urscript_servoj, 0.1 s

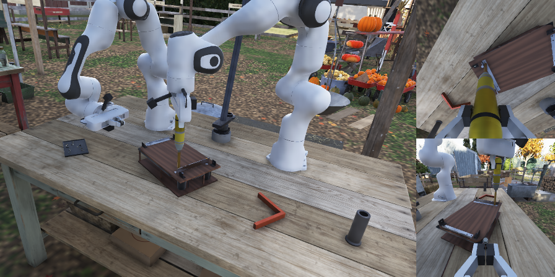R joints -10 18 -8 144 72 92 16, 438 -279 166, 0 99 -10, 100 0 0, 2. L joints 34 2 2 125 0 54 -12, 492 43 275, -1 2 -100, -75 -66 -1, 34. Camera 1263 511 648, -82 -38 -43, -45 89 8
servoj([-0.1794, 0.3107, -0.1354, 2.5180, 1.2610, 1.6080, 0.2879]) # right
rq_move(250) # right
servoj([0.5944, 0.0354, 0.0402, 2.1761, -0.0070, 0.9421, -0.2048]) # left
rq_move(147) # left

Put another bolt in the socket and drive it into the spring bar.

servoj([-0.1552, 0.3658, -0.1474, 2.5011, 1.2993, 1.6876, 0.2557]) # right
rq_move(254) # right
servoj([0.5944, 0.0352, 0.0402, 2.1876, -0.0068, 0.9239, -0.2041]) # left
rq_move(255) # left
